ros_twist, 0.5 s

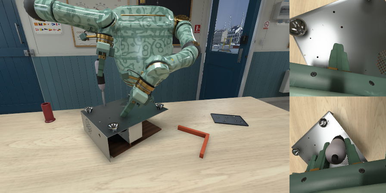R 378 -229 256, 11 -23 -97, -99 -13 -9, 31. L 512 -137 121, -5 -58 -81, -100 8 0, 0. Base. Camera 980 -120 364, -93 13 -35, 14 99 -1

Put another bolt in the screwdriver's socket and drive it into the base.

right_twist: {linear: {x: -0.006, y: -0.002, z: 0.000}, angular: {x: 0.02, y: -0.05, z: 0.00}}
right_gripper: {position: 0.021}
left_twist: {linear: {x: 0.000, y: 0.000, z: 0.000}, angular: {x: 0.00, y: 0.00, z: 0.00}}
left_gripper: {position: 0.000}
cmd_vel: {linear: {x: 0.000, y: 0.000}, angular: {z: 0.000}}
